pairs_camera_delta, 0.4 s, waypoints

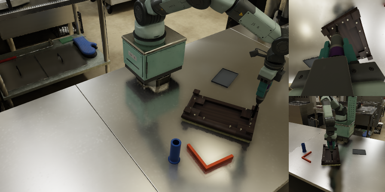R 472 -21 1063, 0 74 67, -70 48 -53, 33. Camera 882, 0 -76 -65

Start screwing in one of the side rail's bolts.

position x=+0 y=+5 z=+5 rotation rx=-0.5 ry=+0.0 rz=+0.0 grip=-33
